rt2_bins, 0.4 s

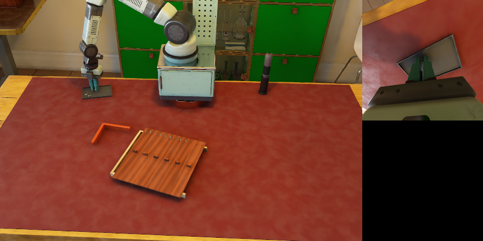R -41 -472 19, 0 -2 -100, 10 99 -2, 10. Camera 1525 58 1129, -77 -4 -64, -5 100 -1

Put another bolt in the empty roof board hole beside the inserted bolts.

0 128 127 126 128 128 128 255
